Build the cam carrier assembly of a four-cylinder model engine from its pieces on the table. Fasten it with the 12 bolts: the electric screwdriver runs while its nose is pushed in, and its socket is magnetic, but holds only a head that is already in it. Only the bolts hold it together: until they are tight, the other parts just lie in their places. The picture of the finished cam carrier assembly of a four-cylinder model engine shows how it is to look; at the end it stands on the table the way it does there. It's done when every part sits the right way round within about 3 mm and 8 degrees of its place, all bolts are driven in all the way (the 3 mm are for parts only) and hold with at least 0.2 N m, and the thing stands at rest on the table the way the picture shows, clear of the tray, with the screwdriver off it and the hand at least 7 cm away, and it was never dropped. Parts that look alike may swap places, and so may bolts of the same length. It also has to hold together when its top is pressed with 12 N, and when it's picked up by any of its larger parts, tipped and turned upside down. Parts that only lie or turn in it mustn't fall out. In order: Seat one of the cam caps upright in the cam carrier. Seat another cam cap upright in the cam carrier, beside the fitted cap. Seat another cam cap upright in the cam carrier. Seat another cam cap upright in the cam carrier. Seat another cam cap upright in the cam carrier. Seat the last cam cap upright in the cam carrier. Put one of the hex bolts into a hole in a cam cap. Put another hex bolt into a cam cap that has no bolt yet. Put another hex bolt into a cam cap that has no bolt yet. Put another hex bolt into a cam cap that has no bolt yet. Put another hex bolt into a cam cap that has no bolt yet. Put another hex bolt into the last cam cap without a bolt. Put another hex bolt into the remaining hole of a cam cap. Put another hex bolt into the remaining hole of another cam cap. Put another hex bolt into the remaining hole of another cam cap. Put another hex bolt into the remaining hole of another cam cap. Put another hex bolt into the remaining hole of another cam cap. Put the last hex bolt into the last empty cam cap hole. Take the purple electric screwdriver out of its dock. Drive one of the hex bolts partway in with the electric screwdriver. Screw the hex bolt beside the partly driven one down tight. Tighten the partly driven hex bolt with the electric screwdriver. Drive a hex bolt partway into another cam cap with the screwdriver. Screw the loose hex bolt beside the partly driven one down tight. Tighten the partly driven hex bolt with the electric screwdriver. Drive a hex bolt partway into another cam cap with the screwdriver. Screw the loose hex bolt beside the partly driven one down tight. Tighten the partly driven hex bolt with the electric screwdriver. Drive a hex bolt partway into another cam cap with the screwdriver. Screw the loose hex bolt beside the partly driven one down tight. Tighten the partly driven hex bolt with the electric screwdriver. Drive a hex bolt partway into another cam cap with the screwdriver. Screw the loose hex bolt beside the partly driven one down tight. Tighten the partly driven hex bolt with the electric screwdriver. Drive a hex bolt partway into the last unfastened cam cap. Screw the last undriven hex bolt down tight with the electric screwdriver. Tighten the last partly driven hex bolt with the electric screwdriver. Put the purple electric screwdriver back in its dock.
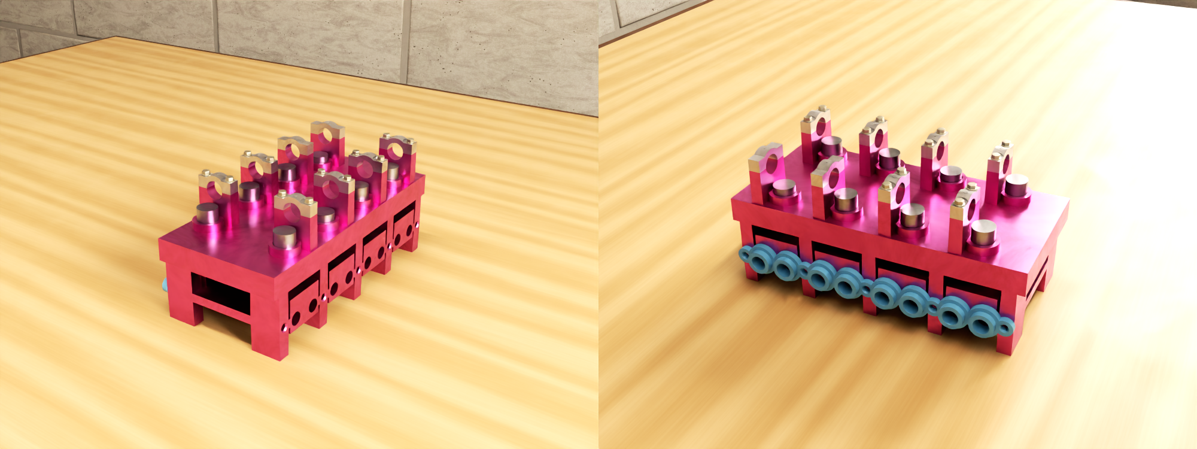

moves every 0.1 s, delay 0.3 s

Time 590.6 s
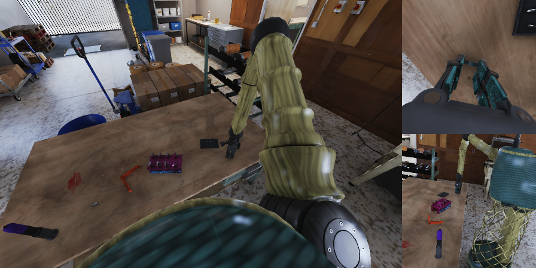C546 R553702391499600500524500597030e555524381 E473547

R451487485500496500500
R451487484499496500500
R451488484499496500500
R451488484500496500500
R452487485500496500500
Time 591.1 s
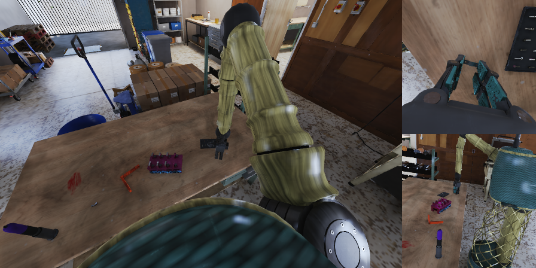C546 R530695384500600500518500598030e528517376 E473547

R451485486500496500500
R452486486500496501500
R452487486499496501500e483490487
R451487486499496500500e486490488
R451487486500496500500e489491489
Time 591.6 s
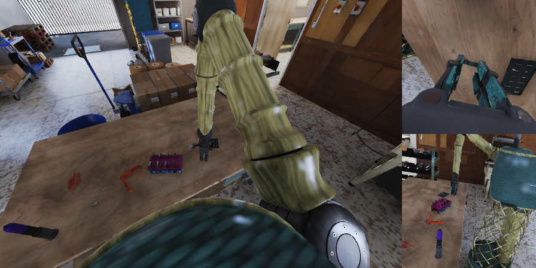C546 R503688376500600500510500599030e510510367 E473547

R453487486500496501500
R454488485500496501500e488494491
R456490486500496501500
R461493487500497500500e486498492
R469495490499497500500
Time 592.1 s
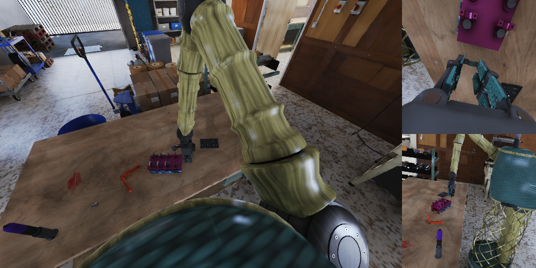C546 R477681368500600500503500600030e502506360 E473547

R478497494e493501497
R489500497500499501500e492501496
R495501498
hold
hold
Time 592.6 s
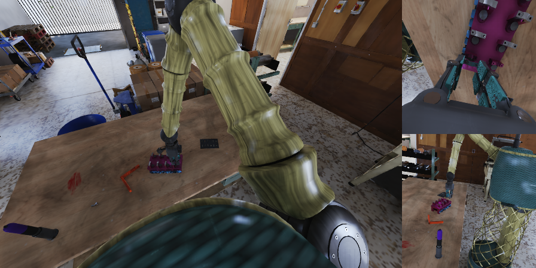C546 R463679364500600500498500600030e496506357 E473547

hold
R500500500
hold
hold
hold
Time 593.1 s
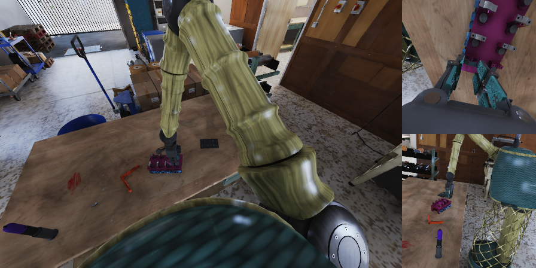C546 R463679364500600500498500600030e496506357 E473547

hold
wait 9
R500501500
R500503500
R500505500
R499505500
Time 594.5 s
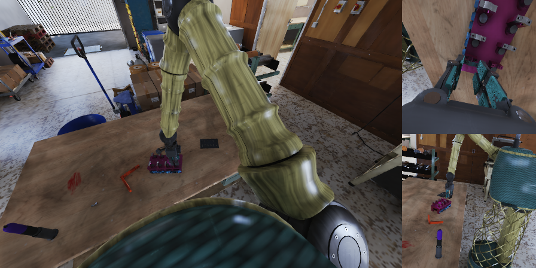C546 R463679364500600500498500600030e496506358 E473547

R499505500
R500505499
R500505499
R500504499
R500503500
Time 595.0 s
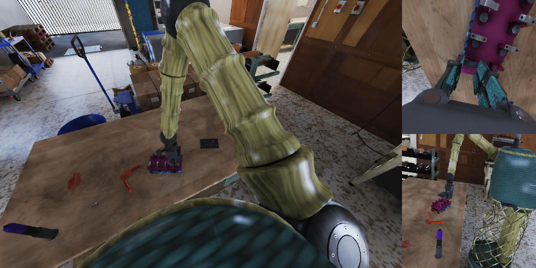C546 R462682364500600500498500600030e494508358 E473547

R500502500
hold
hold
R500500500
R500501500
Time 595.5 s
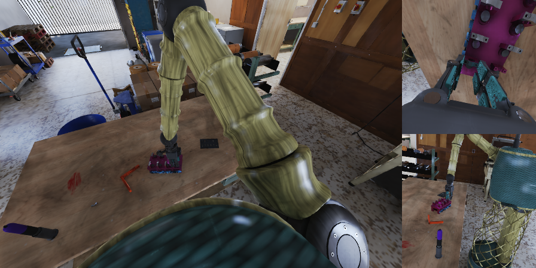C546 R462683364500600500498500600030e492509358 E473547

hold
R499501500
hold
hold
hold
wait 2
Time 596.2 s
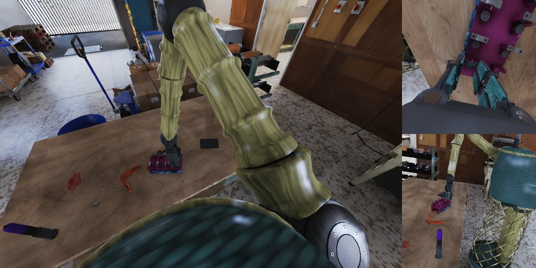C546 R462684364500600500498500600030e492510358 E473547

hold
hold
hold
hold
hold
R500500499500500500514
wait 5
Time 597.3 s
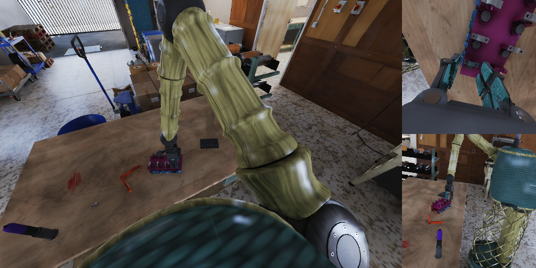C546 R462684364500600500498500600045e492510358 E473547

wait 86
R500498500
R500496500
R500492500500498500500
R500489500500496500500
R501485500500491500500
R501482500500485500500
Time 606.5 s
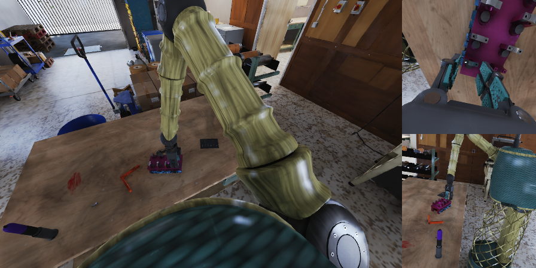C546 R462683364500600500498500600044e494508358 E473547

R500480500500478500500
R500479500500473500500e535492511
R500480500500469500500
R500481501500468500500e538498512
R500483501500472500500
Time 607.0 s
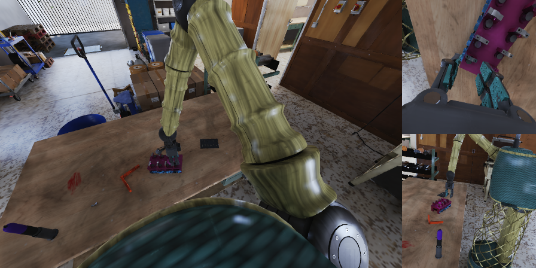C546 R462674364500600500470500596044e507503361 E473547

R500485500500476500500e526500508
R500489499499483499500
R500494499499489499500
R499497500500494500500
hold
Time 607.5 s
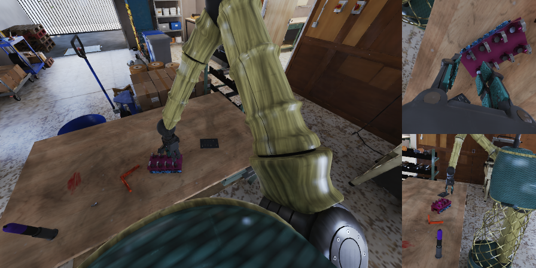C546 R463664364500600500427500569044e523502366 E473547

hold
hold
hold
hold
hold
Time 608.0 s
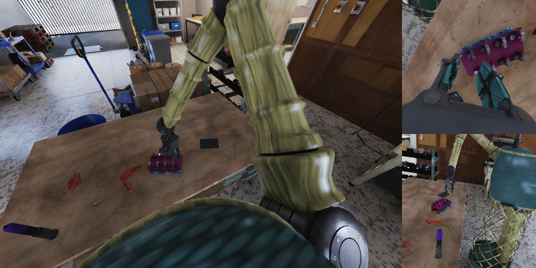C546 R462663364500600500422500563044e525503367 E473547

B500500502
R495500498500499500500 B500500513
R484500494500497500500 B500500531
R471500490500494500500e479505497 B500500548
R465500487500493499500 B500500558
R471499488500495499500 B500500560
R485499493500497500500 B500500555
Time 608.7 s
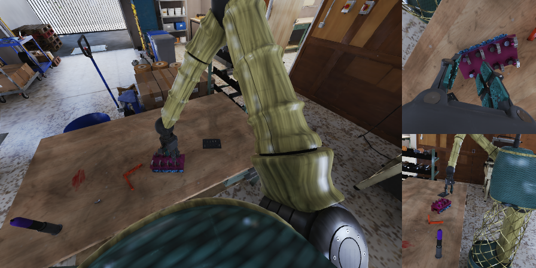C546 R458663362499600500420500561044e516504366 E473547

R501499500500500501500 B500500545
R515500506500503501500 B500500528
R527500511500505501500e517493500
R532499512500506501500
R528499509500505500500
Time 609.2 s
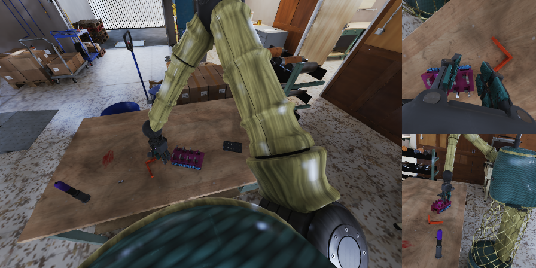C546 R450663359500600500417501556044e516505366 E473547

R517500506500504500500
R507501502
hold
hold
R501499500
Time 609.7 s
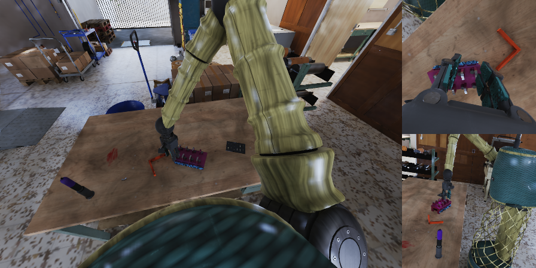C546 R462663364499600500422500563044e525502366 E473547

hold
R499500500
R500500500
hold
hold
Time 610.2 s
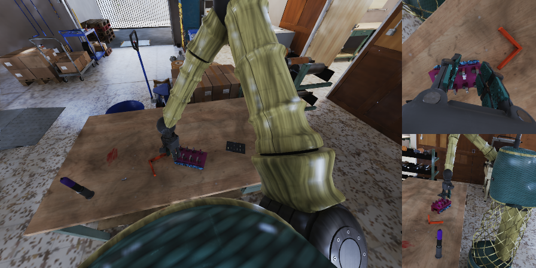C546 R463663364500600500422500563044e525502366 E473547

hold
hold
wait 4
R498500499
R494501499
R488503498
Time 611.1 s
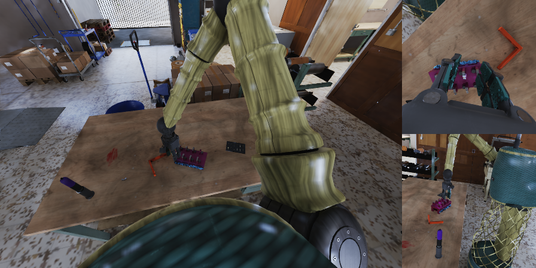C546 R463663364500600500422500563044e525502367 E473547

R479506497
R470508496
R461510495e468514499
R454512495
R451513496
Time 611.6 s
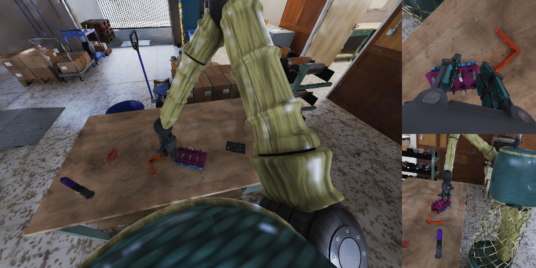C546 R456665363500600500422500563044e518506367 E473547

R450515496e463523498
R450516495
R450515494
R450514493
R451513494e466524492
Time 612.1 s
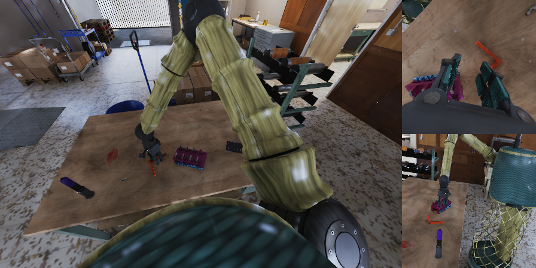C546 R431672361500600499422501563044e499518366 E473547

R451513494
R450512494
R451512494e468527489
R455512494
R461511494
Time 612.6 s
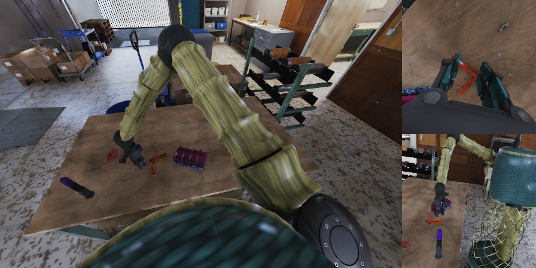C546 R405680358500600499422501563044e482533364 E473547

R470509495
R480506498
R488503499
R495502499
R499501500
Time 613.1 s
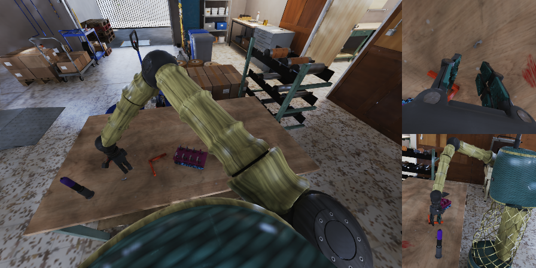C546 R384685355500600499422501563044e470544359 E473547

hold
hold
hold
hold
hold
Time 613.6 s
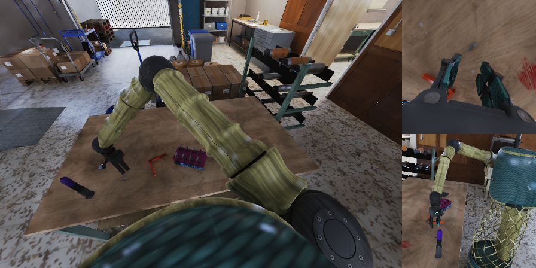C546 R382686355500600500422500563044e469545359 E473547

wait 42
R499501498500497500500
R499503496501493500500
R499507493501487500500
R498511490500481500500e496510500
R497515487500474500500
R495518485500468500500
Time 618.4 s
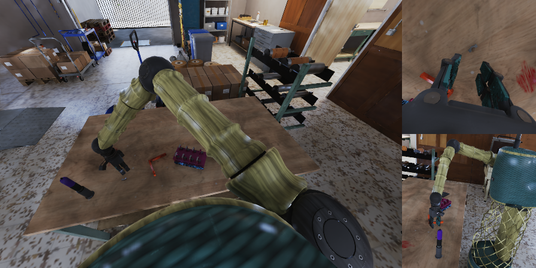C546 R382687353500600500416500554044e469547359 E473547

R496520485500465500500
R496520486500464500500e496522500
R497518488500469500500
R496514489500474500500
R497509493500481500500
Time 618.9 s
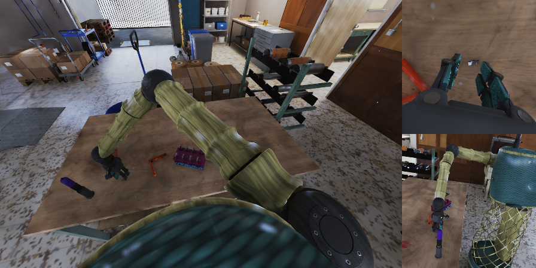C546 R380697346500600500400500499044e467558359 E473547

R499506495500488500500
R499503498500494500500
hold
R500500500
hold
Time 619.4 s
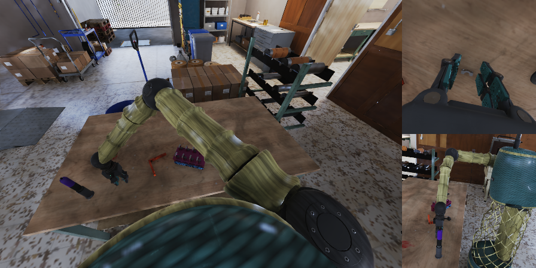C546 R378701343500600500405500468044e466563360 E473547

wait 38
R500501500
R500503500
R500506500
R500507500
R500508499
R500508499
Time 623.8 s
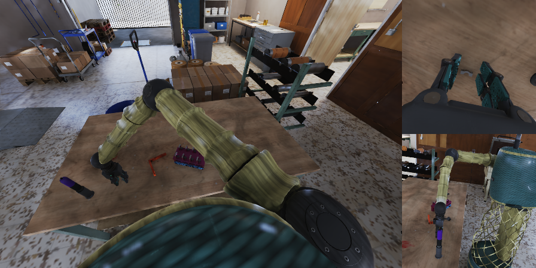C546 R378702343500600500405500468044e466565360 E473547

R500507499
R500505500
R500503500
hold
R500500499
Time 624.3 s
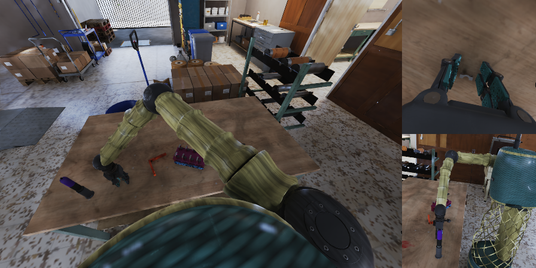C546 R378707343500600500405500468044e465568359 E473547

R500500499500500501489
hold
hold
hold
R500500500500500500494
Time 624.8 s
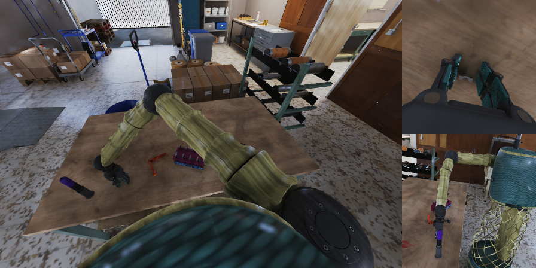C546 R378707342500600500405500468035e465568359 E473547

hold
hold
hold
hold
hold
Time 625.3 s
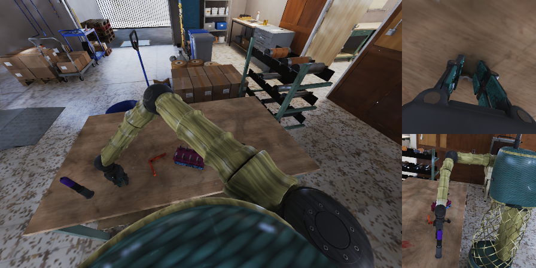C546 R378707342499600500405499468030e465568359 E473547

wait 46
R499499500501501500500
R499497499502504500500e493491494
R498497498504509501500
R497497498507515501500e490491490
R496500497510523502500e494502494
R494499499511528504500e497508498
R493501500512530507500e499515500
R493504499513531509500e498518499
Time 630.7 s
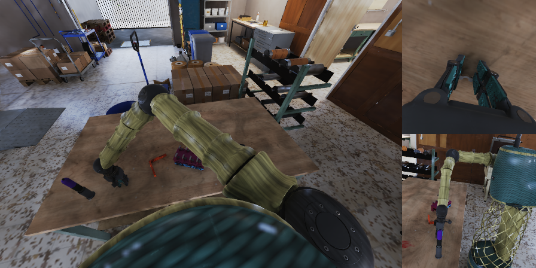C546 R377707342499600508401500485030e462566356 E473547

R494503499512530511500e499518500
R492505500511529514500e495513496
R493507501510528517500e501518501
R491508503510527521500e505523504
R491508505510527523500
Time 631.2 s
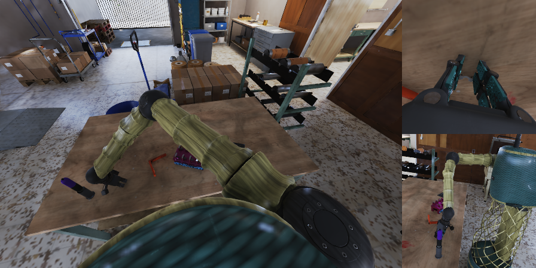C546 R374707342496595530409485538030e460573356 E473547

R498502501500501500500
R500502500
hold
R501502501
hold
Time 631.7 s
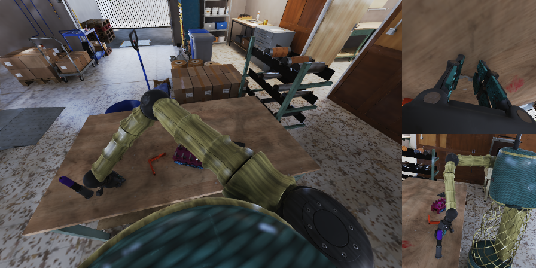C546 R374703342492593536419473553030e462572357 E473547

hold
hold
hold
hold
hold
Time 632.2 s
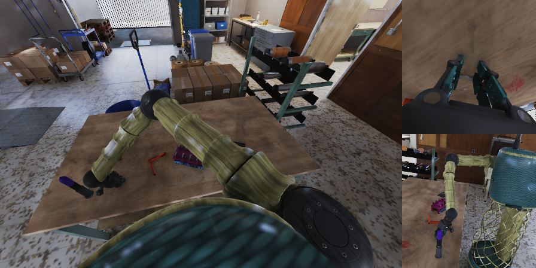C546 R373703342492593536420473553030e462572357 E473547

hold
hold
hold
hold
hold
hold
R500502500
hold
hold
hold
hold
hold
hold
hold
hold
hold
hold
hold
hold
hold
hold
R501502501
hold
hold
hold
hold
hold
hold
hold
hold
hold
hold
hold
hold
hold
hold
hold
R500502500
hold
hold
hold
hold
hold
hold
hold
hold
hold
hold
hold
hold
hold
hold
R501502501
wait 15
R500502500
hold
hold
hold
hold
hold
hold
hold
hold
hold
hold
hold
hold
hold
hold
R501502501
hold
hold
hold
hold
hold
R501501501
R501499501
R501497501
R500495500
